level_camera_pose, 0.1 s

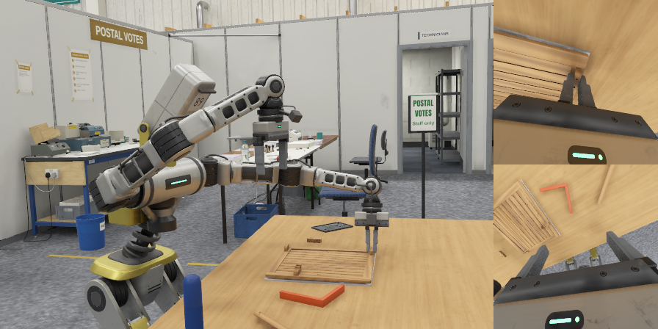R 60 167 1346, 0 100 0, -53 0 -85, 110. L 397 495 1684, -8 97 -24, 96 1 -27, 10. Base. Camera 529, 0 12 99, 100 4 0
R515542587500600500447500415110 L599624671492597476596501473010 B500500500

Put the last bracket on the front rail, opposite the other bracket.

L599624671492597476596501473024
